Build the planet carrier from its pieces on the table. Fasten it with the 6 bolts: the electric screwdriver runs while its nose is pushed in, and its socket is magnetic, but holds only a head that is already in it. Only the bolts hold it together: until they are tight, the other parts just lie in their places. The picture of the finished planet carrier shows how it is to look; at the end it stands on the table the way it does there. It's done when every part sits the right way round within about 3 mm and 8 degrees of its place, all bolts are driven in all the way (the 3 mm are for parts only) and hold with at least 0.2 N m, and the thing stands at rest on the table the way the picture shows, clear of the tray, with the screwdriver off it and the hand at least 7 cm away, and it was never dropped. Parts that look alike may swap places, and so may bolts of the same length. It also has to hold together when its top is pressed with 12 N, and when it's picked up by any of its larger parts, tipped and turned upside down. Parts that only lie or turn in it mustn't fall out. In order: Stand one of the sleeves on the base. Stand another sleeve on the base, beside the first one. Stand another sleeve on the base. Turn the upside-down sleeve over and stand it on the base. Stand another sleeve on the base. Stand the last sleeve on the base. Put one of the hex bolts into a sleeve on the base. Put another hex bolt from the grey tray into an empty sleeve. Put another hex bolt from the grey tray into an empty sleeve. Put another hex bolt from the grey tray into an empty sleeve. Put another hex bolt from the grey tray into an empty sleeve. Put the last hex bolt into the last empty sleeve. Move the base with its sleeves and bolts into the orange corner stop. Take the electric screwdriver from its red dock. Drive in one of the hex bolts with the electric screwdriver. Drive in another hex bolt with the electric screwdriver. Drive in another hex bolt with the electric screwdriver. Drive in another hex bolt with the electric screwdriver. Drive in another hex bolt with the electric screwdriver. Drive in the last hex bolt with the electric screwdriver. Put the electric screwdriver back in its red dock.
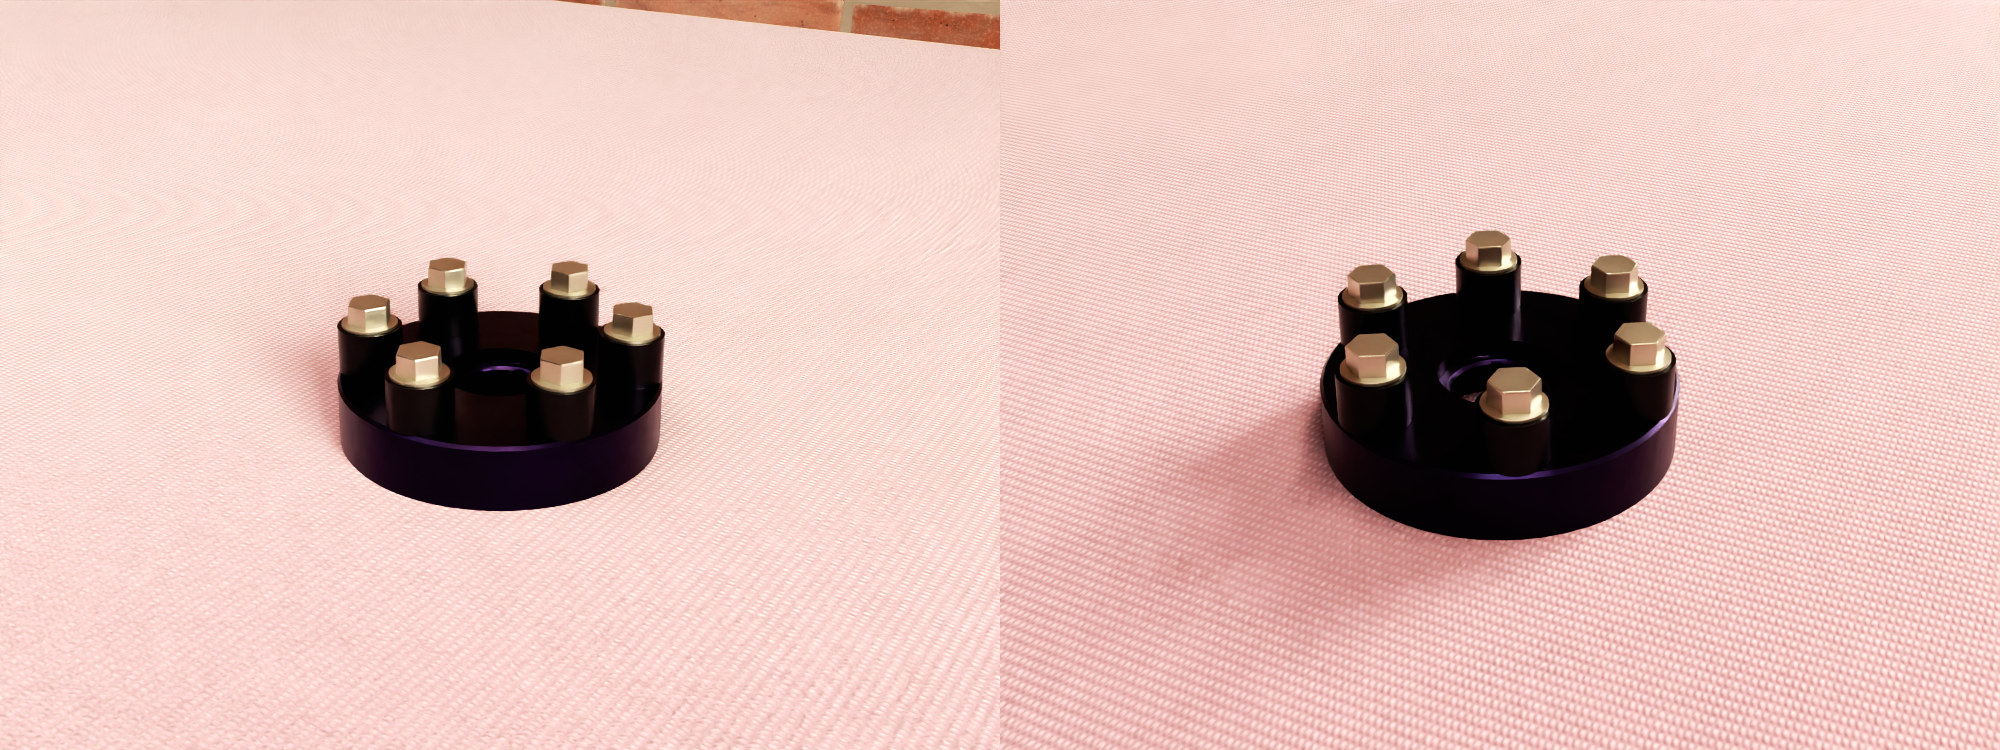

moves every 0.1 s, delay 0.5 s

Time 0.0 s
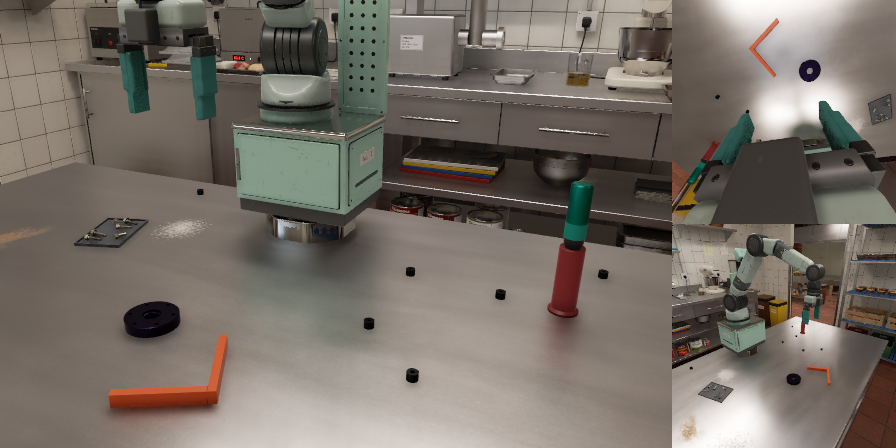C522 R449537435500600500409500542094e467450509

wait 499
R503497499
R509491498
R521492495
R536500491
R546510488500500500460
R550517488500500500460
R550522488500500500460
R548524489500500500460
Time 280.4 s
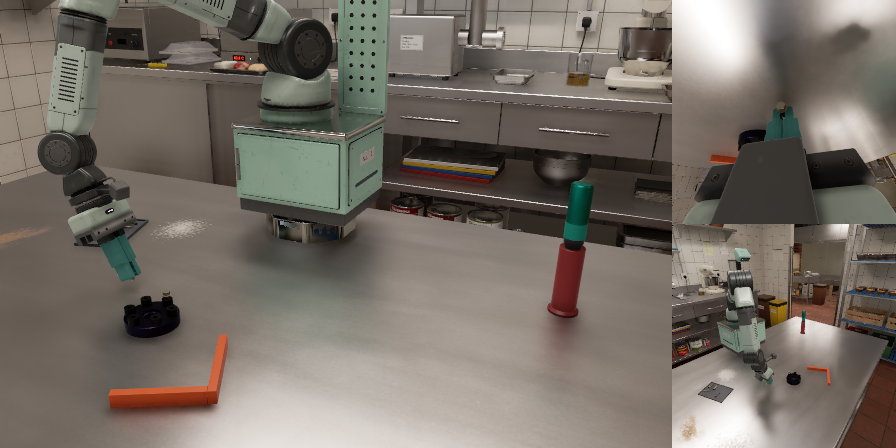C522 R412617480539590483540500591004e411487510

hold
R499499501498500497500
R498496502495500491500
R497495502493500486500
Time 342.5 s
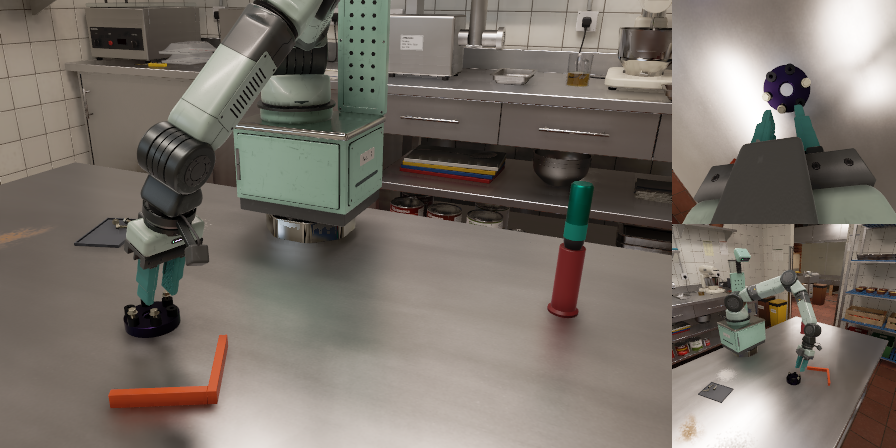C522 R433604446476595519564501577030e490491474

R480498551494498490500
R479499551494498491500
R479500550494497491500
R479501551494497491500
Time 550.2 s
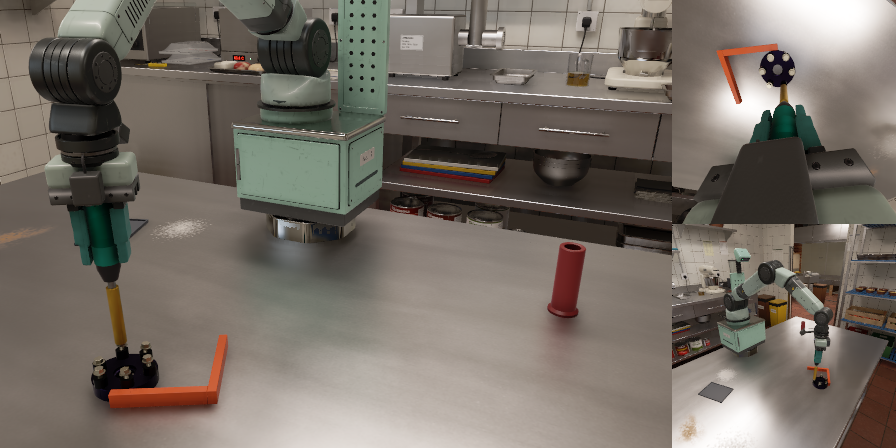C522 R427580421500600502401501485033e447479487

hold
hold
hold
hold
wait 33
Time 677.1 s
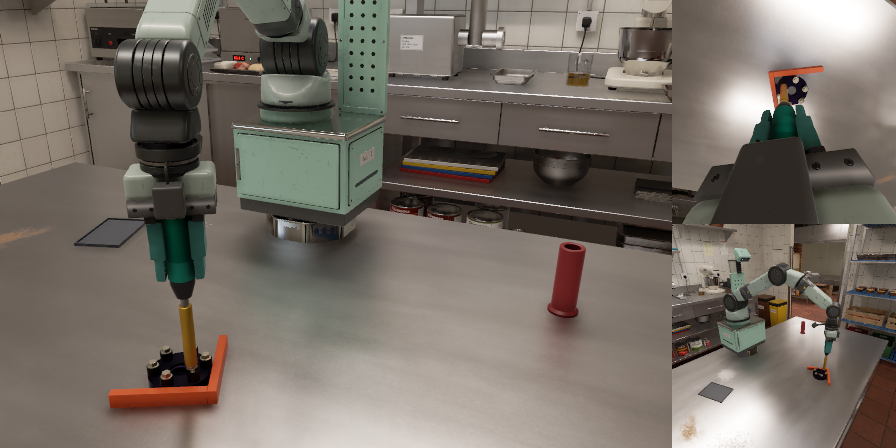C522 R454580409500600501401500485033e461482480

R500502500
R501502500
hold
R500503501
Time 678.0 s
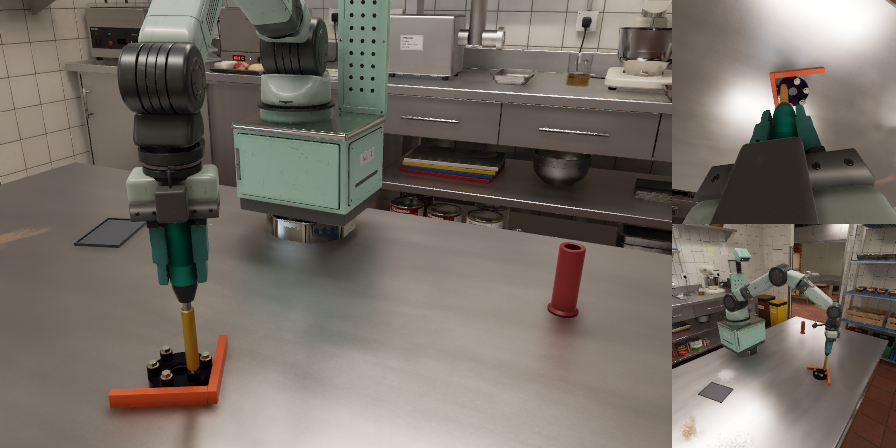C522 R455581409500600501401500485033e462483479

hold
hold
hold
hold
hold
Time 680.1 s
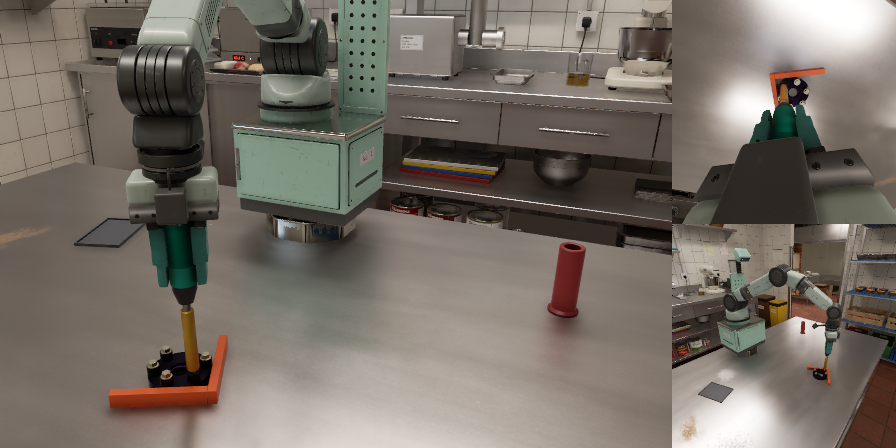C522 R454581408500600501401500485033e461483479

hold
hold
hold
hold
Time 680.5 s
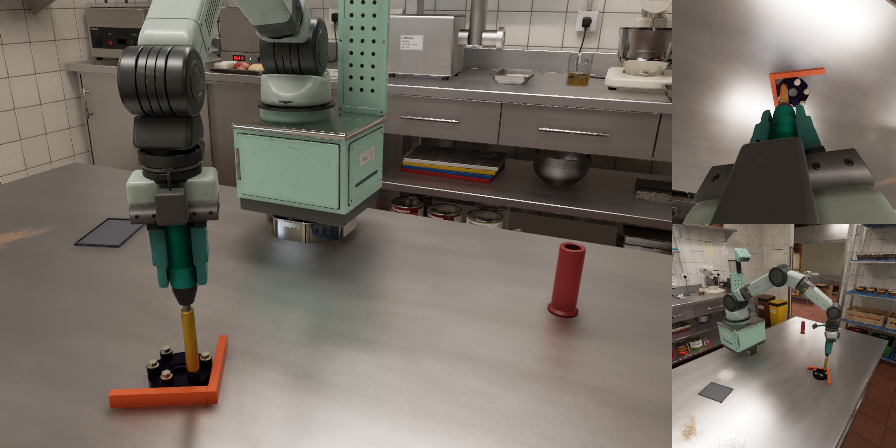C522 R454582408500600501401500485033e461483479

hold
hold
hold
hold
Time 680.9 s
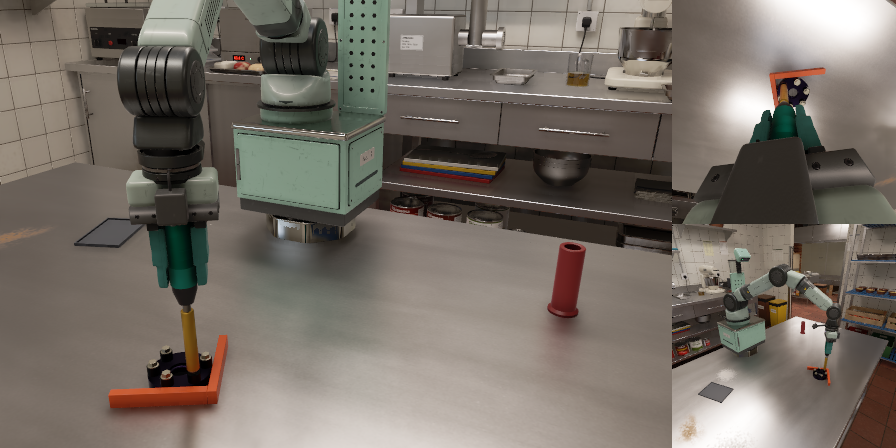C522 R454582408500600501401500485033e461483479

R500504501
hold
hold
R500504500
hold
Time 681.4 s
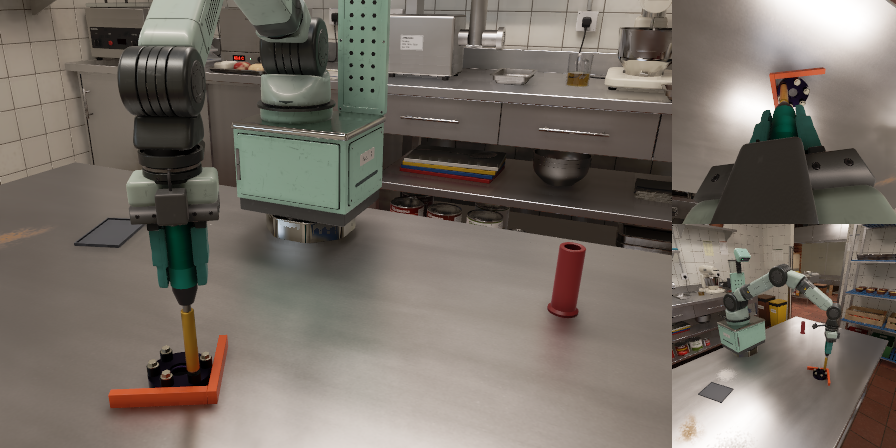C522 R454582408500600501401500485033e461483479

hold
hold
hold
hold
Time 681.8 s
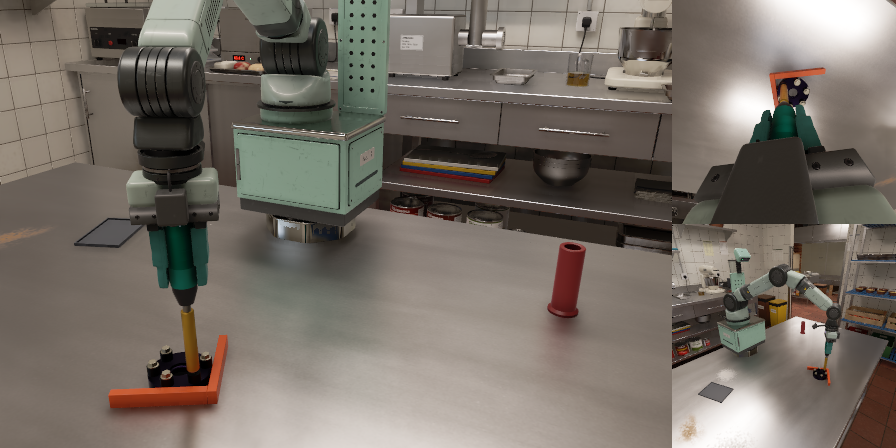C522 R454582408500600501401500485033e461483479

hold
hold
hold
hold
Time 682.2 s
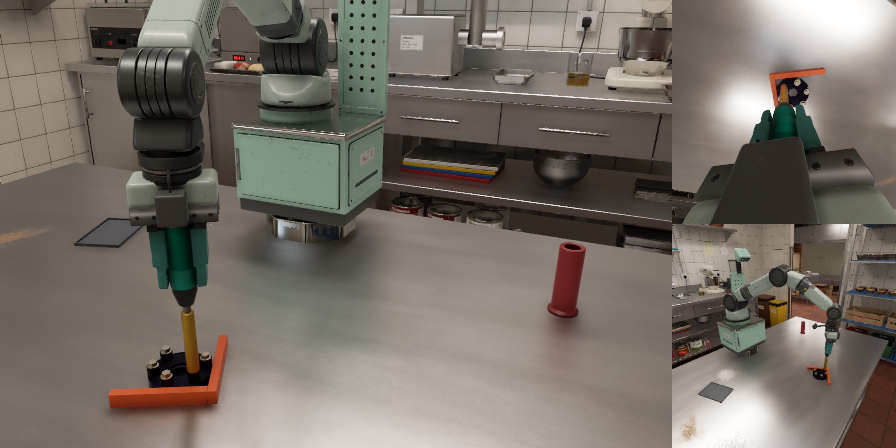C522 R454582408500600501401500485033e461484479

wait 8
R500504501
hold
hold
hold
hold
hold
hold
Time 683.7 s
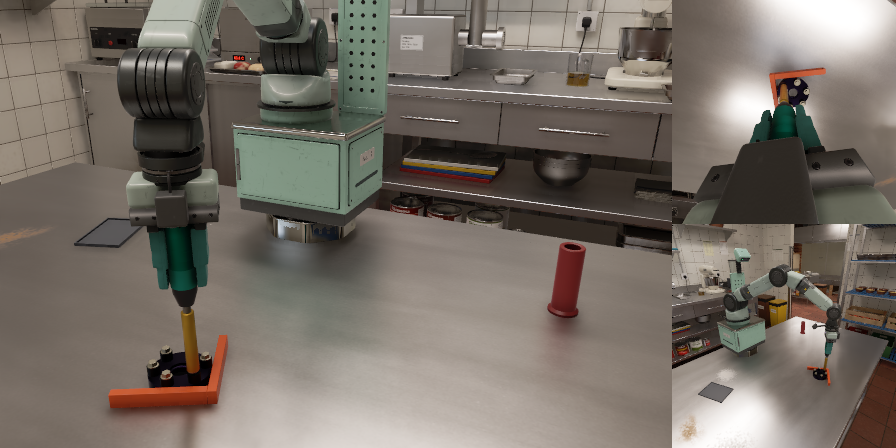C522 R454582408500600501401500485033e461484479

hold
hold
hold
hold
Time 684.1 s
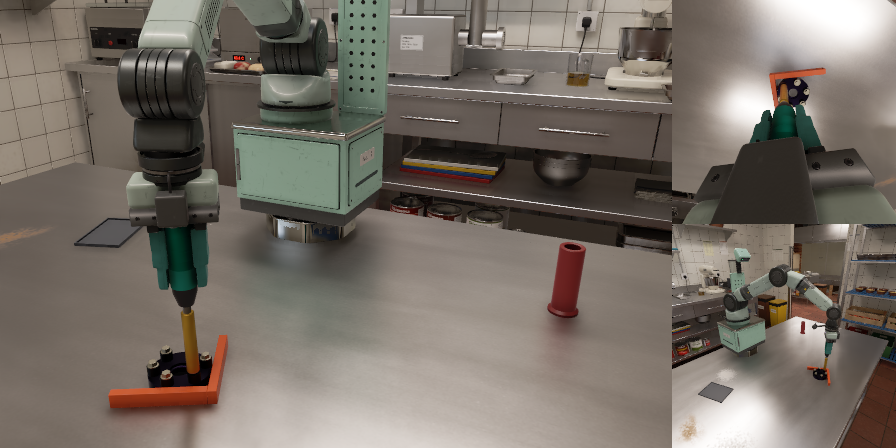C522 R454582408500600501401500485033e461484479

hold
hold
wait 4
R500504500
R500505500
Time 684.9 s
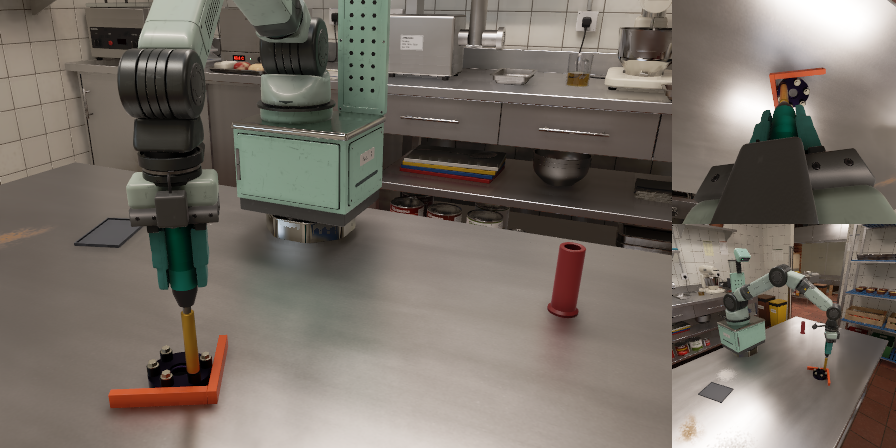C522 R454582408500600501401500485033e461484479

R500506501
R500506501
R500507501
R500507502
R500508502
R500510503
hold
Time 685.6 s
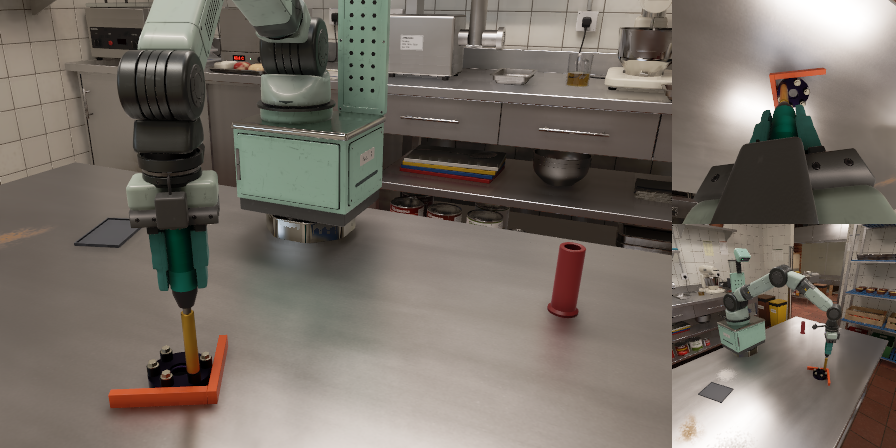C522 R454583408500600501401500485033e461484479

R500510502
R501510502
hold
hold
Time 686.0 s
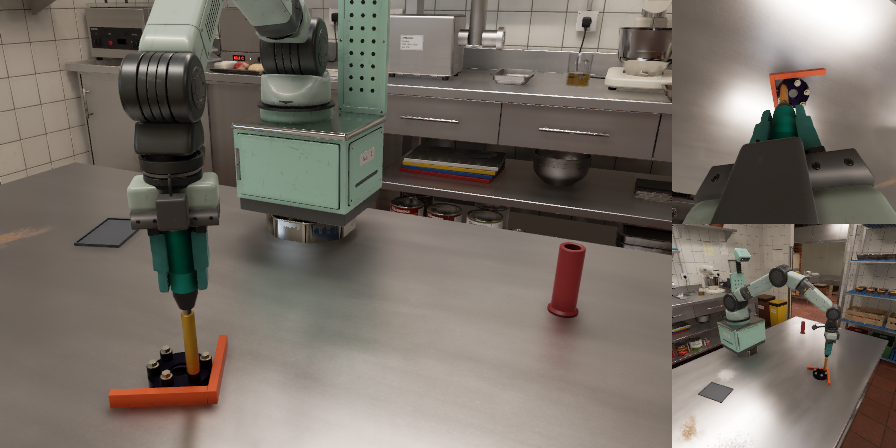C522 R454583409500600501401500485033e461484479

hold
hold
hold
hold
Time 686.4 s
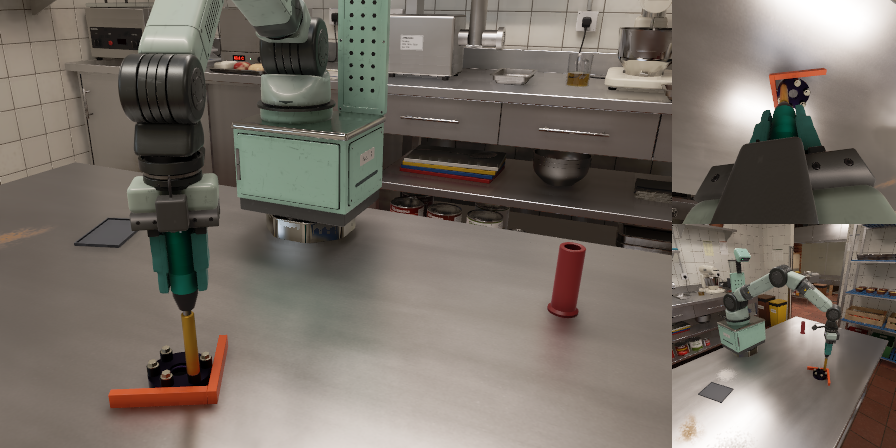C522 R454584409500600501401500485033e461484479

hold
hold
hold
hold
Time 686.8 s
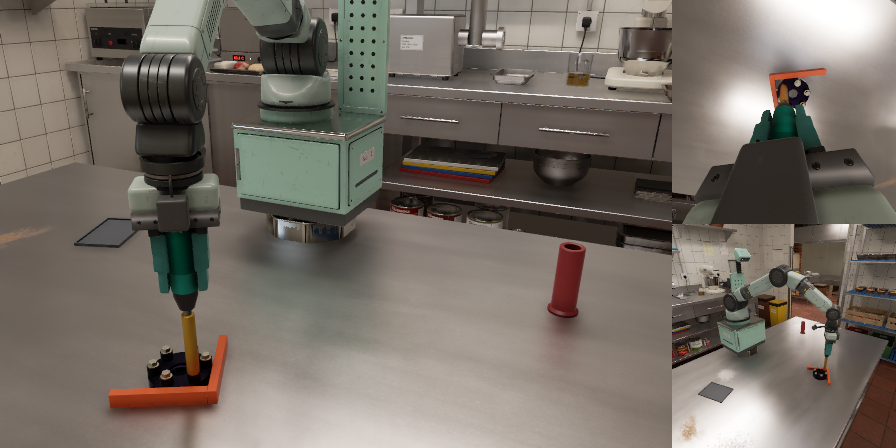C522 R454584409500600501401500485033e461484479

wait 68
R500506501
R500502500
R500498499
R500495499
R500493499
R500488499
R501480500
R504475502
R516469506
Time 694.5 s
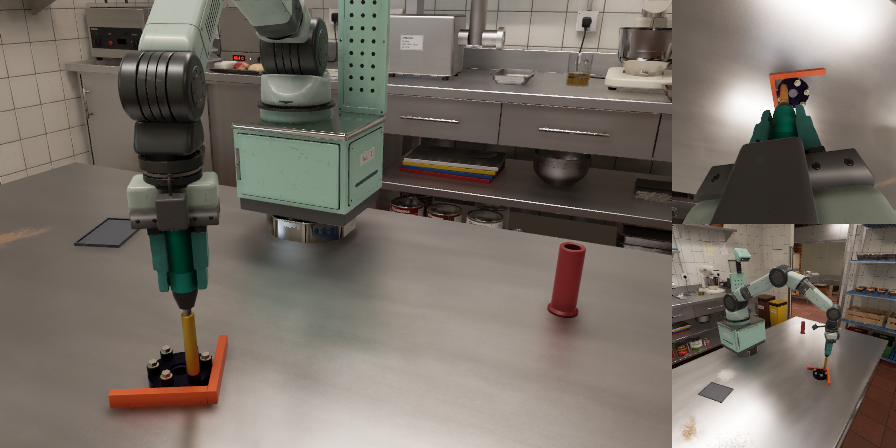C522 R454583408500600501401500485033e461484479

R529466510
R539469513
R545474514
R548479514
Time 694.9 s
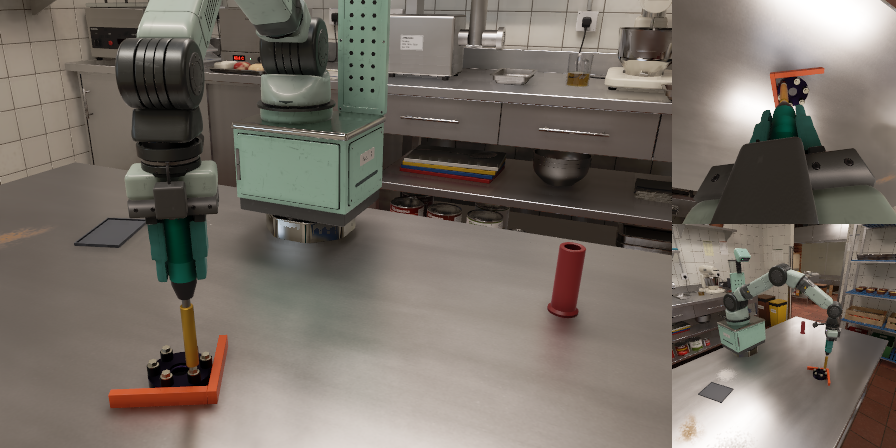C522 R455578408500600501401500485033e462482480

R550480514
R550483514
R550485512
R552486512
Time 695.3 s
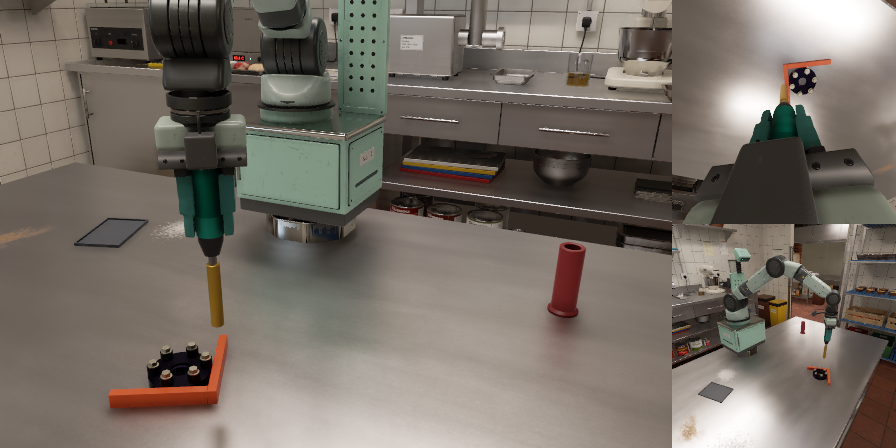C522 R465565412500600501401500485033e467472485

R553486512
R552488512
R553489511
R553490511
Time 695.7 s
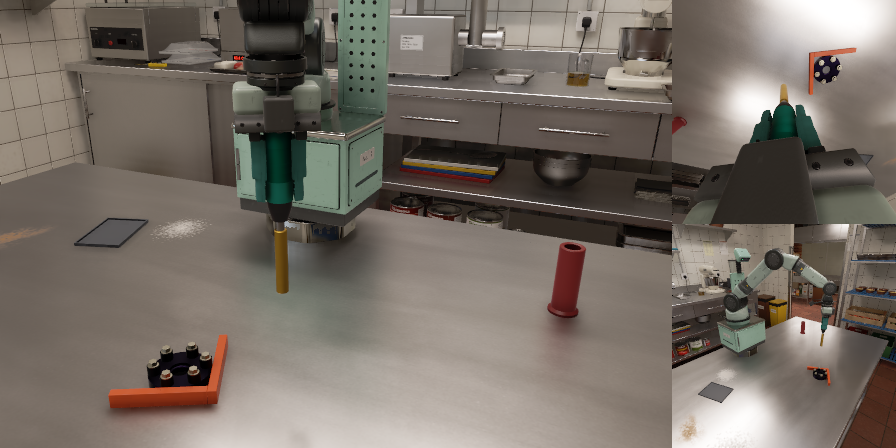C522 R485558418500600501401500485033e477464491

R552491511
R553492511499500499500
R553494512
R553494513
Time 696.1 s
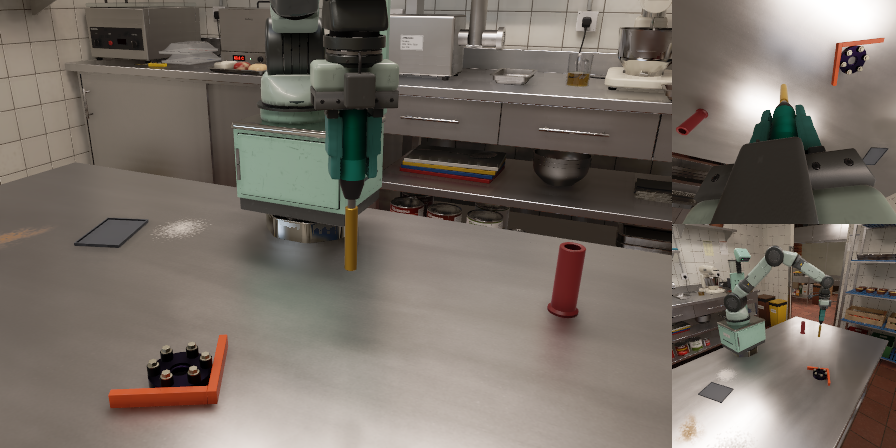C522 R507552423500600501401500485033e487461495

R554494513500500500500
R554495514
R551498515
R550499517
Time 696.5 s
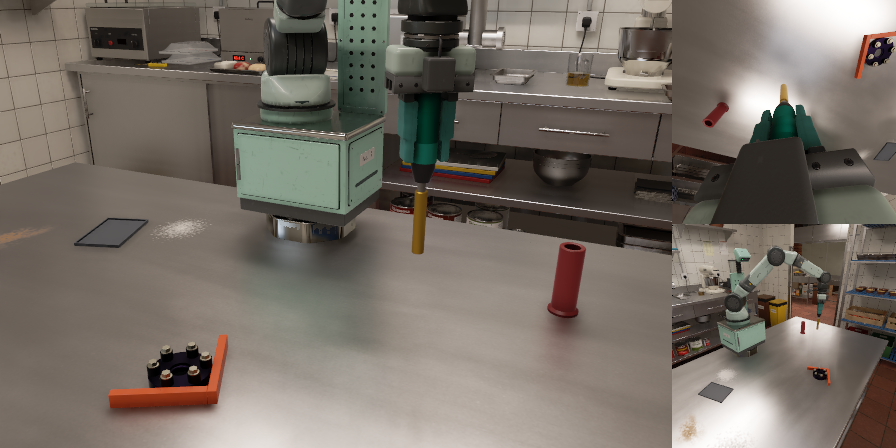C522 R530549428500600501401500485033e497461497

R550500519
R550501522
R549504524
R545508528
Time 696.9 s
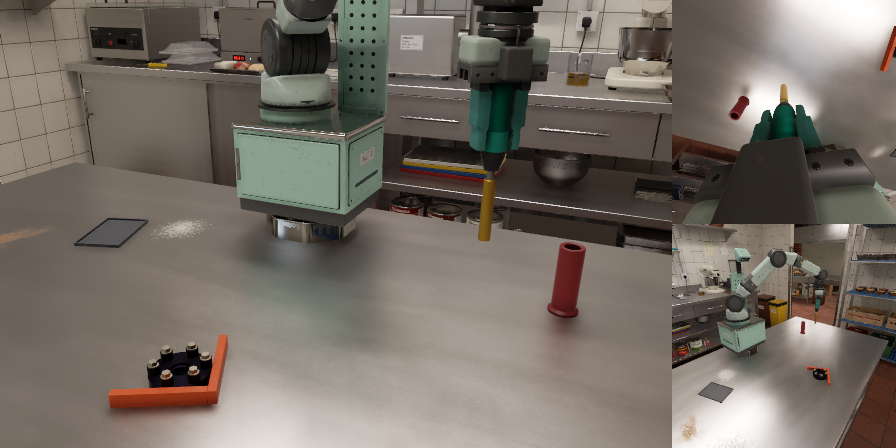C522 R552547434500600500401500485033e508464498

R538513531
R530517533
R520520531
R511520524
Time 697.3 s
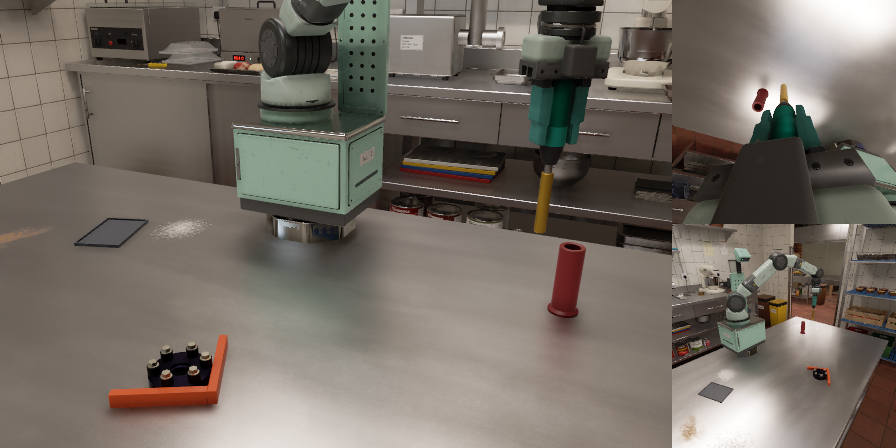C522 R573547442500600500401500485033e520469500

R504517515
R500510506
R500503502
hold
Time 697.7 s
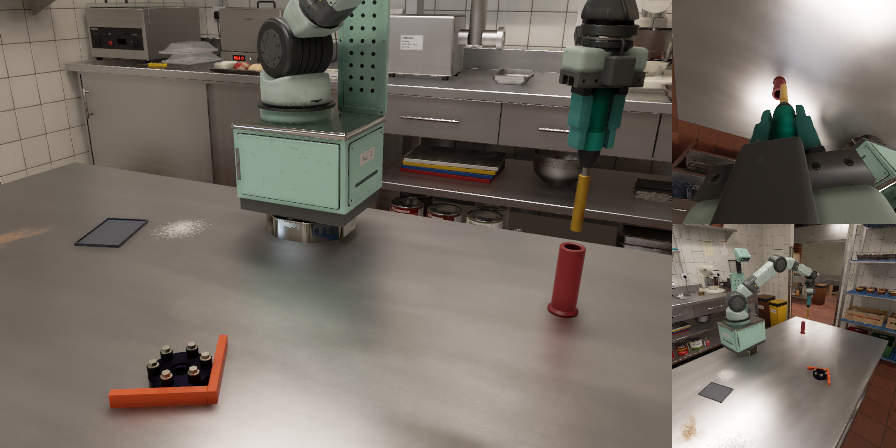C522 R590552454500600500401500485033e529472504

hold
hold
hold
hold
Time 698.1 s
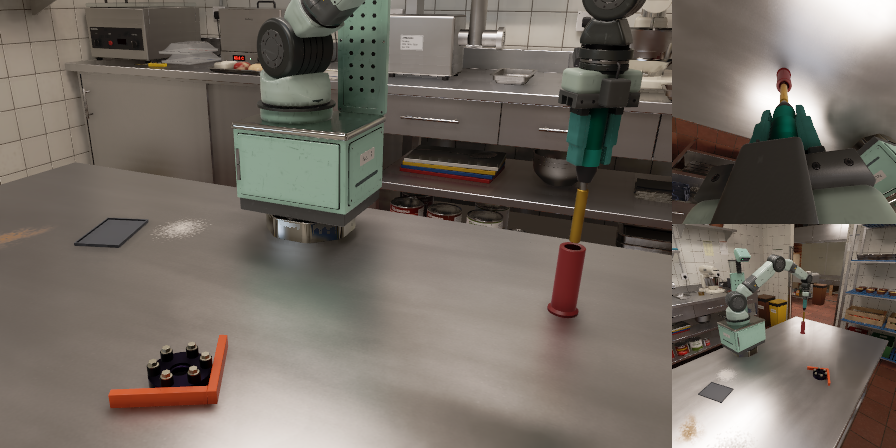C522 R593559462500600500401500485033e531471506

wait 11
R500501500
R500504501
R500508501
R500511501
R499516500
R499521500
R500527500
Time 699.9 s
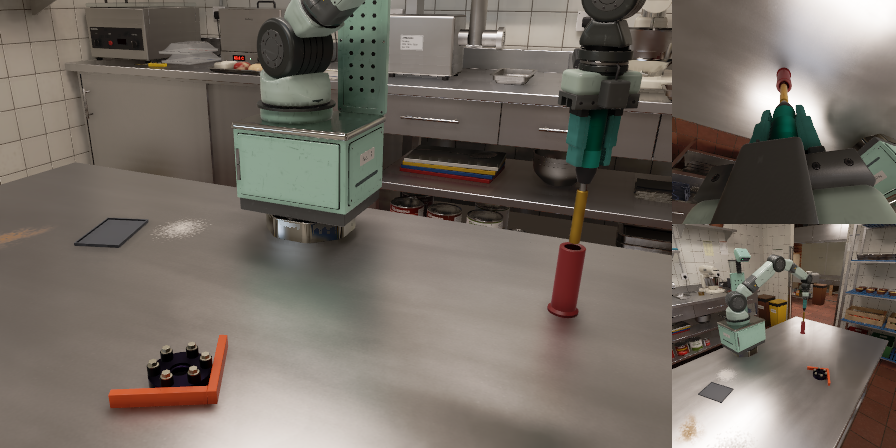C522 R592560462500600500401500485033e531471506

R500532501
R500532500
R500528500
R500522500
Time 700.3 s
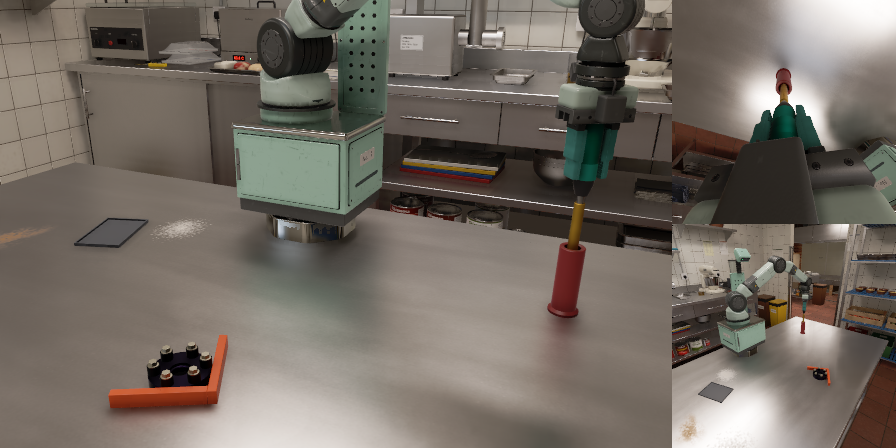C522 R592566462500600500401500485033e532473506

R500516500
R500512500
R500508500
R500505500
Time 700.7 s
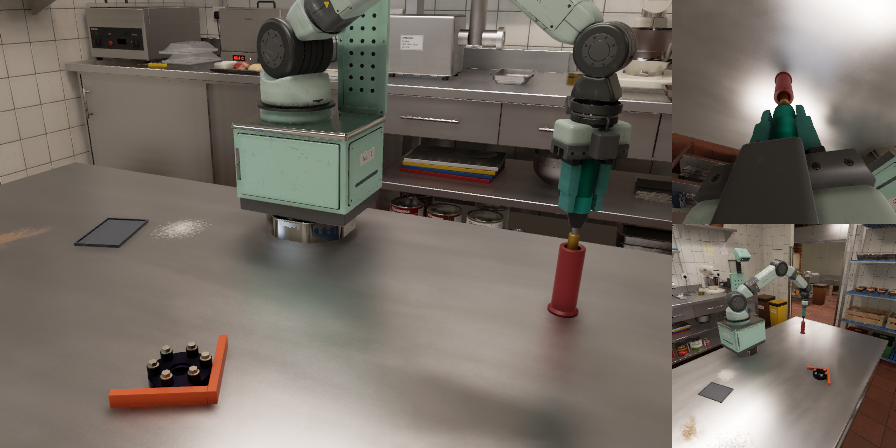C522 R592579462500600500401500485033e535478503

R500504500
R500503500
R500502500
R500501500
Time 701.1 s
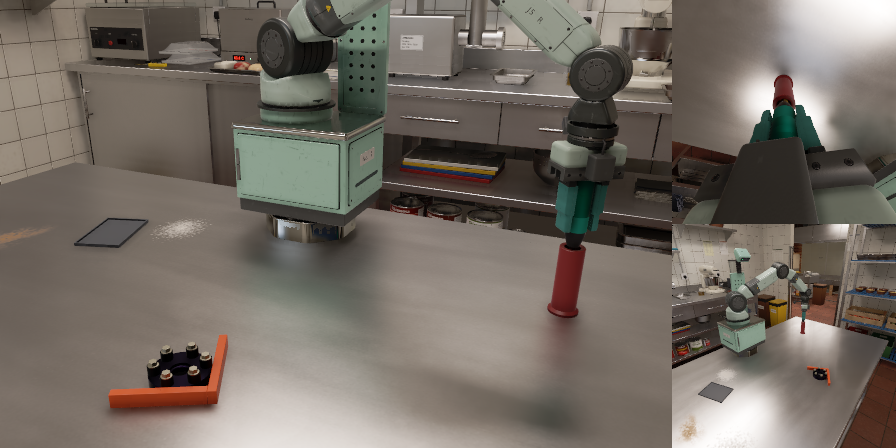C522 R592586462500600500401500485033e536483502

R500501500499500500517
R500501500
R500500500500500500500
hold
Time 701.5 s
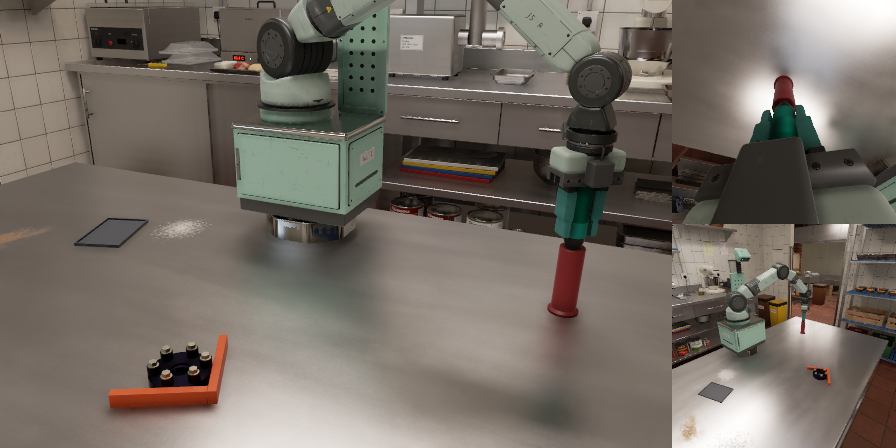C522 R592588462500600500401500485033e537484501

hold
R500494501
R500484501
R500471500
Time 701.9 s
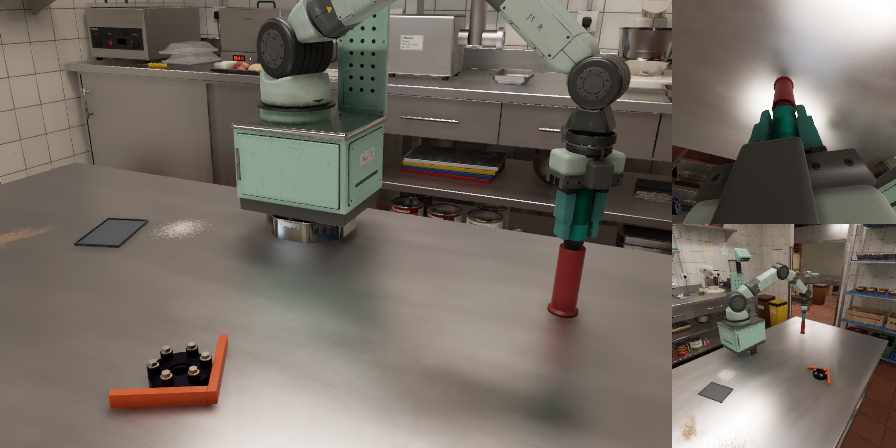C522 R592588462500600499401500485043e537484502

R500460499
R500457499
R500460500
R500467500
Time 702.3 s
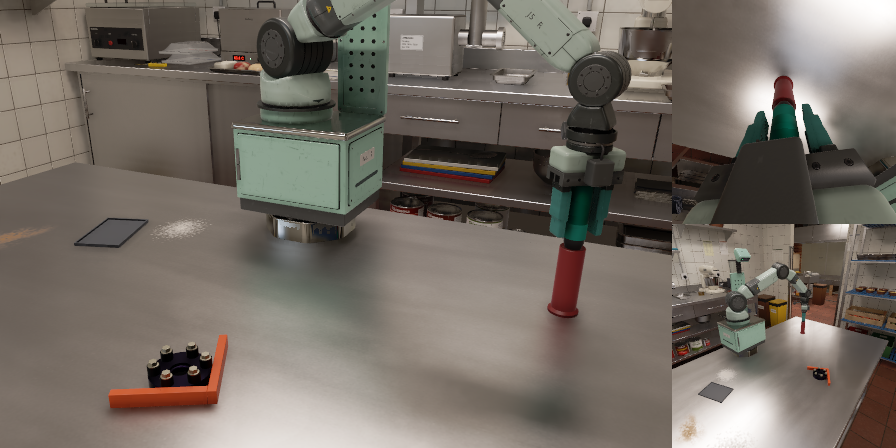C522 R592586462500600500401500485050e537483502

R500474500
R500484500
hold
hold
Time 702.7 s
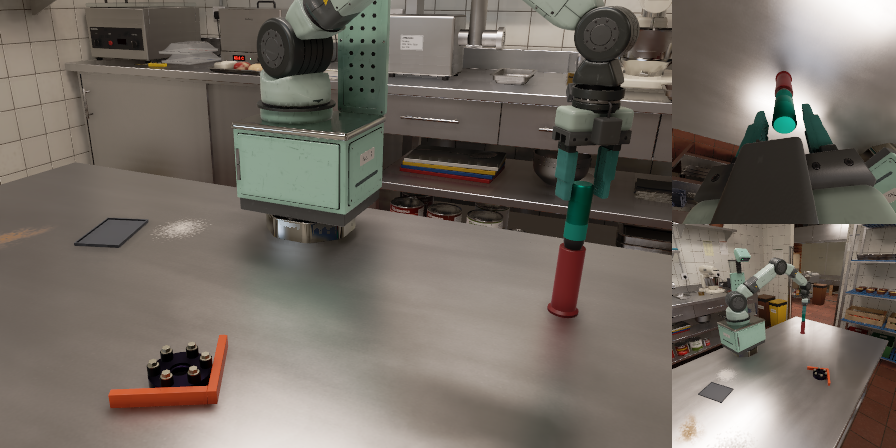C522 R592570462500600500401500485050e534476504

hold
hold
hold
hold
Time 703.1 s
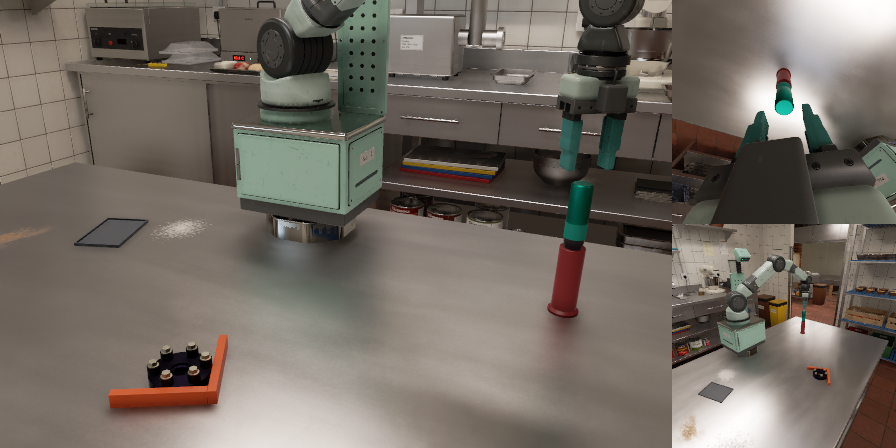C522 R592561462500600500401500485050e531471507

hold
hold
hold
hold
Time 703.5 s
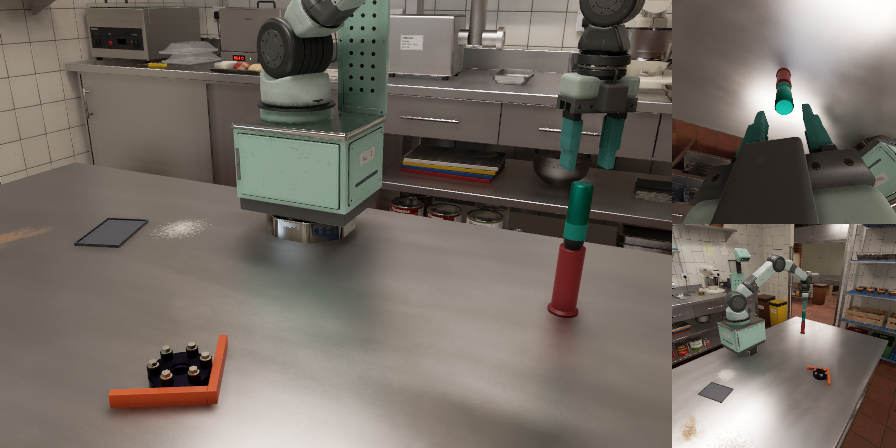C522 R592561462500600500401500485050e531471507

hold
hold
hold
hold
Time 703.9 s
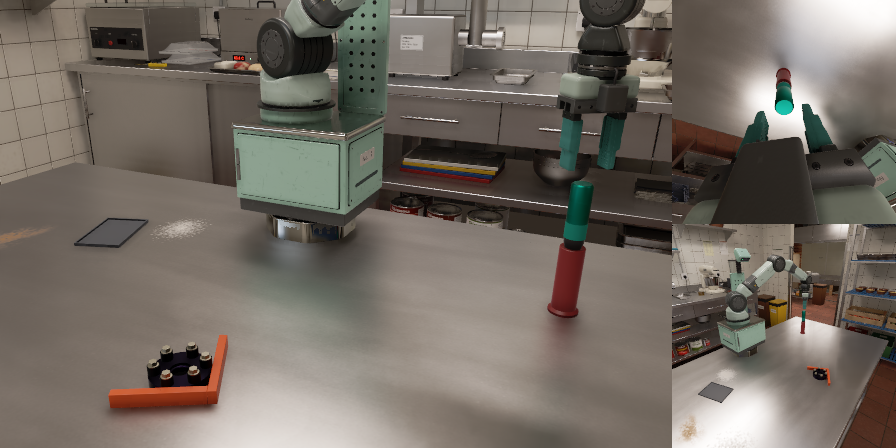C522 R592561462500600500401500485050e531471507

done
